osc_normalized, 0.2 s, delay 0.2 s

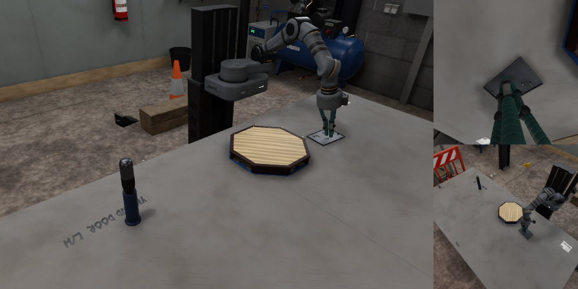R 584 89 34, 13 19 -97, -11 -97 -20, 11. Base. Camera 1182 -1118 715, -63 58 -52, 66 75 4

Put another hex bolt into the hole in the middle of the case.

[0.001, 0.007, 0.001, -0.112, -0.023, 0.554, 0.83, 0.000, 0.000, 0.000]
